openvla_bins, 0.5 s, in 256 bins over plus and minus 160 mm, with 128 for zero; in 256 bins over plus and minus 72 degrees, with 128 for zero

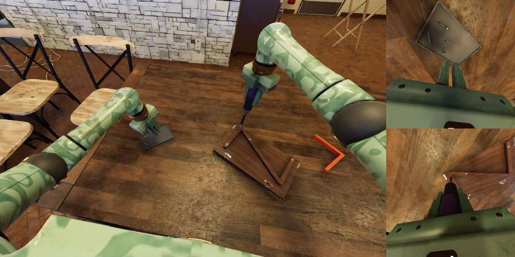R 217 -110 600, 0 61 79, 58 65 -49, 33. L -160 15 702, 30 54 79, 53 -78 34, 9. Base. Camera 1394, 0 -61 -79

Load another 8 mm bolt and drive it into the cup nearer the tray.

128 128 128 128 128 128 53 115 135 138 140 153 187 22 128 128 128
